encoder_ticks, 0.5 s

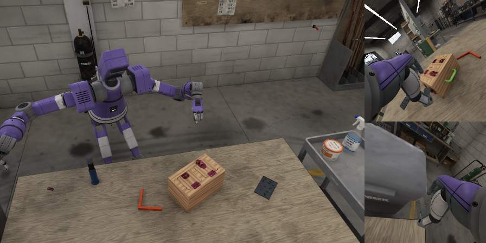R joints -32 70 68 91 43 -104 102, 228 -710 193, 4 -2 -100, -58 -81 -1, 30, tips 16 16 107, 16 78 108, 6 44 74, -10 40 66. L joints 39 57 25 113 80 -77 -12, 490 370 297, 31 -14 -94, -85 40 -34, 30, tips 16 -16 107, 16 -78 108, 6 -44 74, -10 -40 66. Torso joints 407. Base. Camera 1546 -370 1386, -65 40 -64, 50 87 3
1687,2845,2823,3080,2541,866,3207,30,16,16,107,16,78,108,6,44,74,-10,40,66,2487,2699,2329,3332,2957,1172,1913,30,16,-16,107,16,-78,108,6,-44,74,-10,-40,66,407,0,0,2048

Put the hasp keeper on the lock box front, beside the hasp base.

1687,2844,2824,3082,2541,864,3208,30,16,15,107,16,78,108,6,44,75,-10,40,66,2487,2699,2330,3330,2958,1172,1911,30,15,-15,107,16,-78,107,6,-44,73,-10,-40,66,407,19,72,2050
